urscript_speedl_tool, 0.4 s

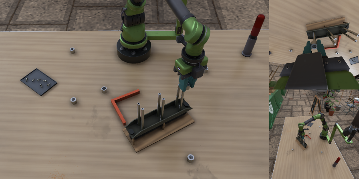R 164 724 608, 0 100 0, -87 -1 -49, 23. Camera 956, -1 78 63, 100 2 0

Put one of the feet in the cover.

speedl(in_tool([-0.011, 0.001, 0.011, 0.00, 0.00, 0.00]), a=5)
rq_move(218)
